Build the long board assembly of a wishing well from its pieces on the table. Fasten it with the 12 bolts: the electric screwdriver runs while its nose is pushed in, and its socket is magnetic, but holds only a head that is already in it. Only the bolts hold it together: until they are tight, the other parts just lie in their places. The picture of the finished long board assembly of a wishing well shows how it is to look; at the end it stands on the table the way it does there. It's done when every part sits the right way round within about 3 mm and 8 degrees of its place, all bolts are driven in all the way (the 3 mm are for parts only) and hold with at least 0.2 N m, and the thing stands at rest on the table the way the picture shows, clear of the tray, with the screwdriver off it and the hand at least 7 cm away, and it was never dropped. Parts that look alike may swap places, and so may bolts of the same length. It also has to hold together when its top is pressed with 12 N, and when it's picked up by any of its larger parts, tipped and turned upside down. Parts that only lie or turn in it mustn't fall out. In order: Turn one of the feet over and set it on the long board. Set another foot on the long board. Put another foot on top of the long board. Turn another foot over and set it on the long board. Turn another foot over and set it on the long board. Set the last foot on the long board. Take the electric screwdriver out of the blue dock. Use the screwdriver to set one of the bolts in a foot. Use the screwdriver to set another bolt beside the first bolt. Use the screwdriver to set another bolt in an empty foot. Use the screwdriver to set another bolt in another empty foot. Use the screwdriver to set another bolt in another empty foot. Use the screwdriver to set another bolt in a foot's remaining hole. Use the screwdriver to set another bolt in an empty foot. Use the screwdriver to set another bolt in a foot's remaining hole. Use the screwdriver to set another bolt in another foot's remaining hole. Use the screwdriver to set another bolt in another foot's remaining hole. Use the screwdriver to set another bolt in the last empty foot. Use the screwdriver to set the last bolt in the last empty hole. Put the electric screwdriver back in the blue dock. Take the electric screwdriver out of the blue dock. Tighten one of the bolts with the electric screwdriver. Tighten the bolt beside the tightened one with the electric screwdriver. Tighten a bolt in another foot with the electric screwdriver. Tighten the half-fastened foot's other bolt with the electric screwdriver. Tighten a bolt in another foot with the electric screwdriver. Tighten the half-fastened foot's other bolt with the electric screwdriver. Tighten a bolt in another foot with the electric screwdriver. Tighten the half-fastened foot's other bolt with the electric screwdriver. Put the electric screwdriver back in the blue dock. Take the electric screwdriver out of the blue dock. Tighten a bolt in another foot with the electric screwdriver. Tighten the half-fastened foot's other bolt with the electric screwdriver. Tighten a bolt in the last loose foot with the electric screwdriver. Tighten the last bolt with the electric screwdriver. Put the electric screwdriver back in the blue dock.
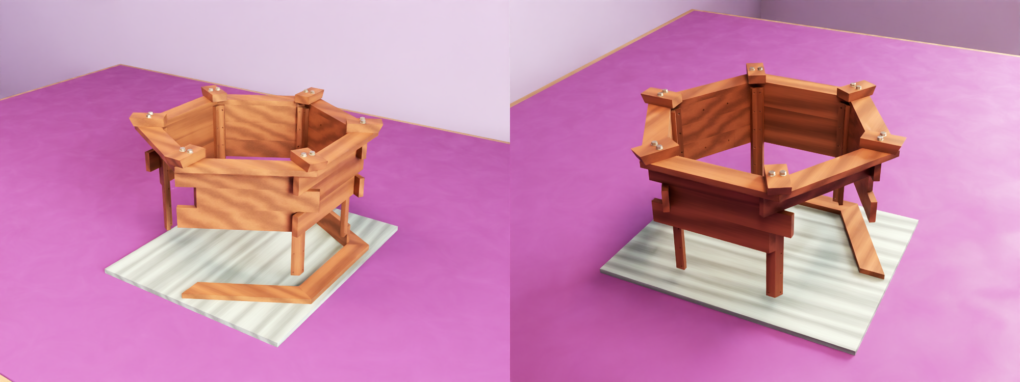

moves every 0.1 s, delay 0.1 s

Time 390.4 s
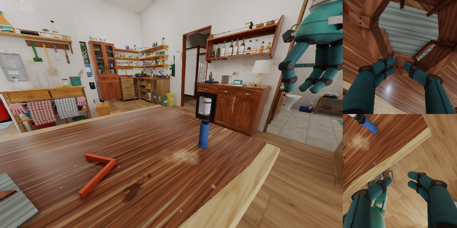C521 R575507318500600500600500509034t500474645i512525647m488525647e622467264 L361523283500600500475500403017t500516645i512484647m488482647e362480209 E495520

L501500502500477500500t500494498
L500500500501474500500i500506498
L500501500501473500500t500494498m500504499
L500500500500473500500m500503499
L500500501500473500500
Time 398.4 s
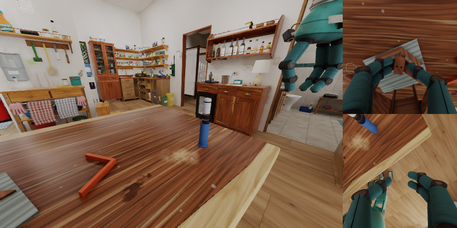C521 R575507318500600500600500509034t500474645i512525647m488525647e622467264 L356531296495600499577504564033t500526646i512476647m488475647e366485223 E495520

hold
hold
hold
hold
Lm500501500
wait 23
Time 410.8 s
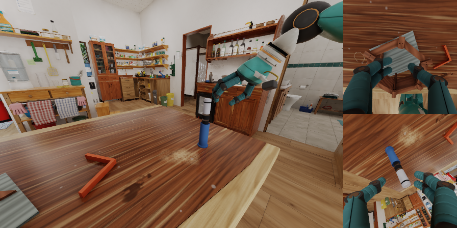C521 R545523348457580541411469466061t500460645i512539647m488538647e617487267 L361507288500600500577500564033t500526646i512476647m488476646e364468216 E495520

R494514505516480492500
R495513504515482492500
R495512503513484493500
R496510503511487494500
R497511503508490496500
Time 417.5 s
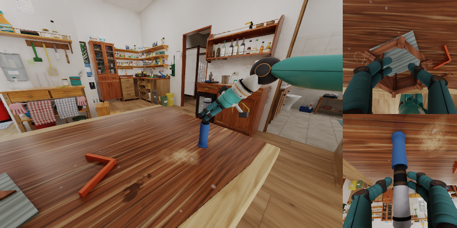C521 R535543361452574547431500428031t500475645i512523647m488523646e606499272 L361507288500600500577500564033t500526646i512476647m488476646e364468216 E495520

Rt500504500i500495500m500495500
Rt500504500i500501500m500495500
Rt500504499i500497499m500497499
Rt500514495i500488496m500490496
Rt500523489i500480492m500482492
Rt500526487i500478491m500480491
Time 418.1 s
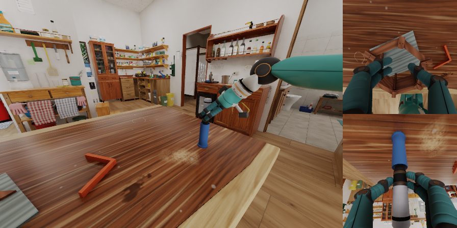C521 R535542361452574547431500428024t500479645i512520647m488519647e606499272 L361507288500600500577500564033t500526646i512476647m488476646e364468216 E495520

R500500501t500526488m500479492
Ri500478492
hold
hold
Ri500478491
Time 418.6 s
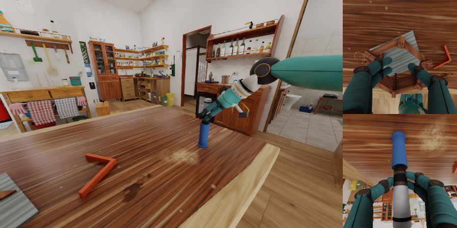C521 R535543361451574546431500428021t500481644i512519646m488518646e606499273 L361507288500600500577500564033t500526646i512476647m488476646e364468216 E495520

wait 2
Rm500479491
R500494500
R501486500
R500476501
R499470501e502483504
R499466500t500524489
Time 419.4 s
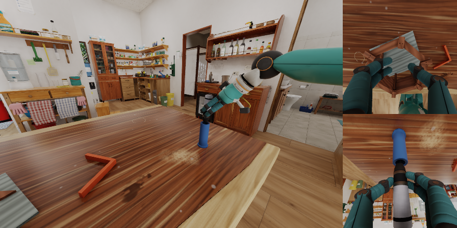C521 R535537361452574547431500428021t500481644i512519646m488518646e607497273 L361507288500600500577500564033t500526646i512476647m488476646e364468215 E495520

R499463499
R498465499
R499464501
R500468501
R500472500
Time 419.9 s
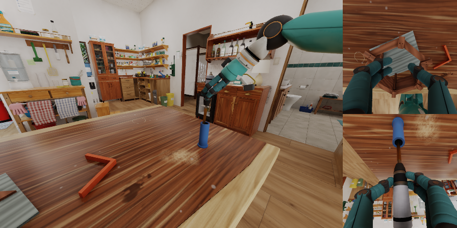C521 R535518361452574547431500428021t500481644i512519646m488518646e607488275 L361507288500600500577500564033t500526646i512476647m488476646e364468216 E495520

R500480500
hold
hold
R500500500
hold
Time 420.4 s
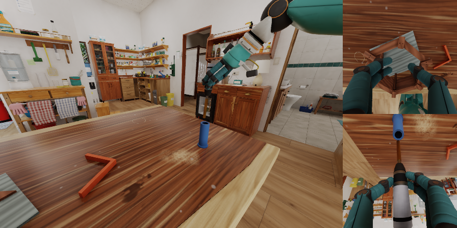C521 R535510362452574546431500428021t500481644i512519646m488518646e607484276 L361507288500600500577500564033t500526646i512476647m488476646e364468216 E495520

L500500500
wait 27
Rm500478491
hold
hold
hold
hold
hold
hold
hold
hold
hold
hold
hold
hold
hold
hold
hold
hold
hold
hold
hold
hold
hold
hold
hold
Rt500524490
hold
hold
Rt500524489
hold
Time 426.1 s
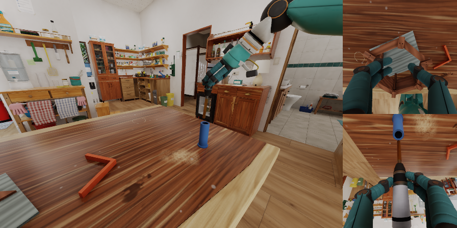C521 R535510362452574547431500428021t500480645i512519646m488518646e607484276 L361507288500600500577500564033t500526646i512476647m488476646e364468216 E495520

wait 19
R500493499
R500483499
R501475499
R501471499
R500473499
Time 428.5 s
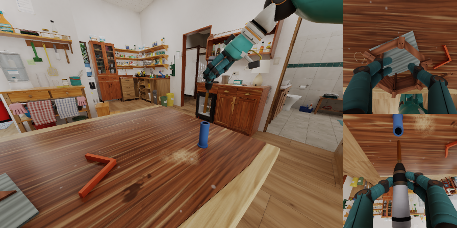C521 R535503361452574547431500428021t500480645i512519646m488518646e607481277 L361507288500600500577500564033t500526646i512476647m488476646e364468216 E495520

R500476500
R500485500
R500492500
hold
hold
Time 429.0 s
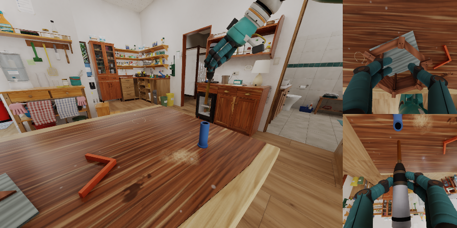C521 R535494361452574546431500428021t500480645i512519646m488518646e606476278 L361507288500600500577500564033t500526646i512476647m488476646e364468216 E495520

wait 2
B500500502
B500500508
B500500517
B500500526
B500500534
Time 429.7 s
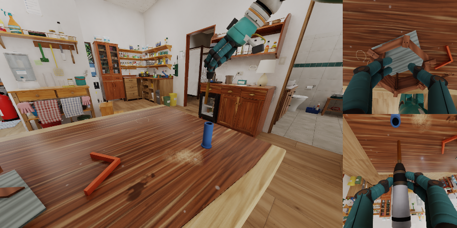C521 R535494361451574547431500428021t500480645i512519646m488518646e607476277 L361507288500600500577500564033t500526646i512476647m488476646e364468217 E495520

B500500542
B500500550
B500500556
B500500562
B500500568
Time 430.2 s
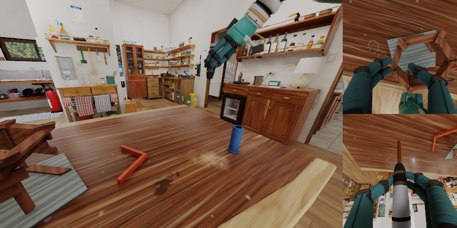C521 R535494361452574546431500428021t500480645i512519646m488518646e608476276 L361507288500600500577500564033t500526646i512476647m488476646e364468219 E495520

B500500572
B500500576
B500500579
B500500582
B500500582
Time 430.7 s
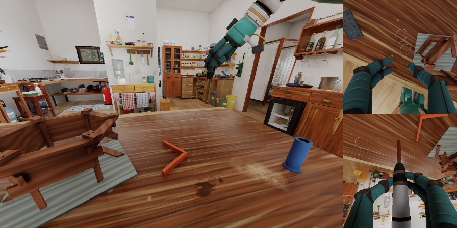C521 R535494361452574546431500428021t500480645i512519646m488518646e608476275 L361507288500600500577500564033t500526646i512476647m488476646e364468220 E495520

B500500581
B500500579
B500500579
B500500574
B500500570
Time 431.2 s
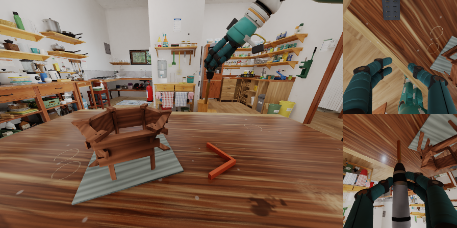C521 R535494361452574546431500428021t500480645i512519646m488518646e608476275 L361507288500600500577500564033t500526646i512476647m488476646e364468219 E495520

B500500566
B500500560
B500500554
B500500547
B500500539
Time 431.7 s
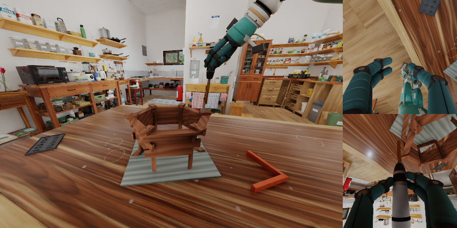C521 R535494361452574546431500428021t500480645i512518646m488518646e607476276 L361507288500600500577500564033t500526646i512476647m488476646e364468218 E495520

B500500531
B500500522
B500500513
Rt500525489 B500500505
B501501501
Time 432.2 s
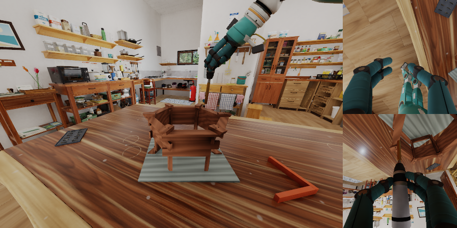C521 R535494361452574547431500428021t500480645i512518646m488518646e606476278 L361507288500600500577500564033t500526646i512476647m488476646e364468216 E495520

B502503500
B503506500
B504508500
B506510500
B507512500
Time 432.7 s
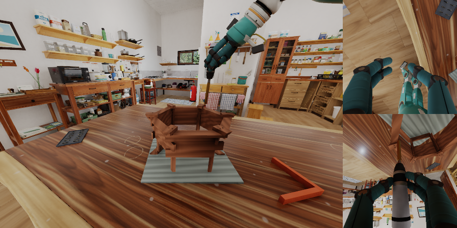C521 R535494361452574547431500428021t500480645i512519646m488518646e606476278 L361507288500600500577500564033t500526646i512476647m488476646e364468215 E495520

R500500500 B508514500
B509516500
B510518500
B511519500
B513521500
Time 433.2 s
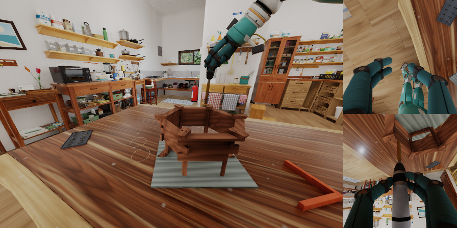C521 R535494361451574547431500428021t500480645i512519646m488518646e607477278 L361507288500600500577500564033t500526646i512476647m488476646e365468215 E495520

B514523500
B515525500
B515527500
B516529500
B517530499
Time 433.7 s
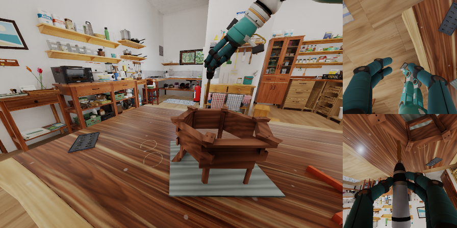C521 R535495361451574547431500428021t500480645i512519646m488518646e606477278 L361507288500600500577500564033t500526646i512476647m488476646e364468216 E495520

B518531499
B519533500
B520534500
B520535500
B521536500
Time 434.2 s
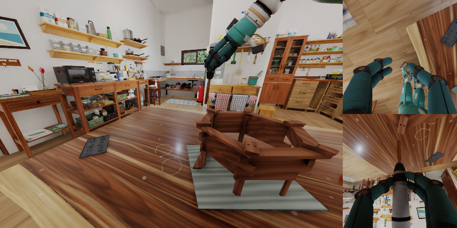C521 R535495361452574547431500428021t500480645i512519646m488518646e608477277 L361507288500600500577500564033t500526646i512476647m488476646e366468215 E495520

B522537500
B522538500
B522538500
B523539500
Ri500479492 B523540500
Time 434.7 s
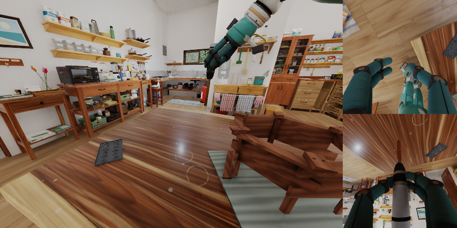C521 R535495361452574547431500428021t500480645i512519646m488518646e608477277 L361507288500600500577500564033t500526646i512476647m488476646e366468215 E495520

B523541500
B523540499
B524540499
B524541500
B523540500
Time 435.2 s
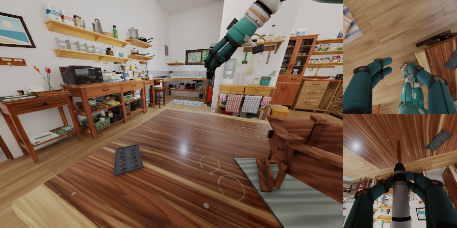C521 R535494361452574547431500428021t500480645i512518646m488518646e608477277 L361507288500600500577500564033t500526646i512476647m488476646e366468215 E495520

B523541500
B523540500
B523539500
B523539500
B522538500
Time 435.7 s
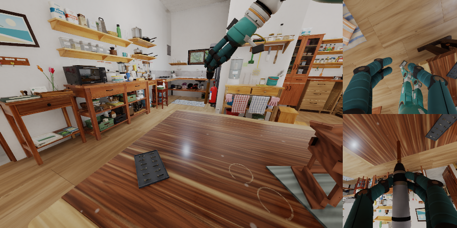C521 R535495361452574547431500428021t500480645i512518646m488518646e608476277 L361507288500600500577500564033t500526646i512476647m488476646e366468215 E495520

B522538500
B521537500
B521536499
B520534499
B519533500
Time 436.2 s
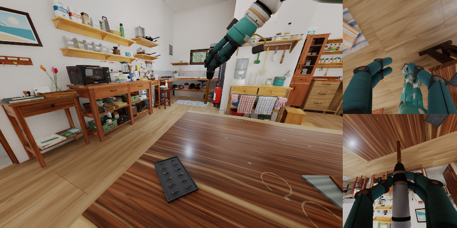C521 R535495361452574547431500428021t500480645i512518646m488518646e608476277 L361507288500600500577500564033t500526646i512476647m488476646e366468215 E495520

B519533500
B518531500
B517530500
B516528500
B515526500
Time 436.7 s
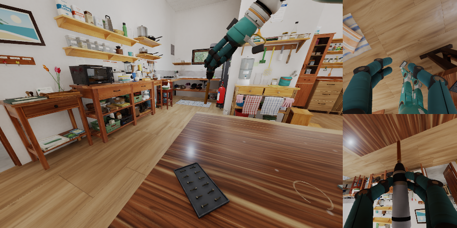C521 R535495361452574546431500428021t500480645i512518646m488518646e608476277 L361507288500600500577500564033t500526646i512476647m488476646e366468215 E495520

B514524500
B513523500
B513521500
B511519500
B510517500
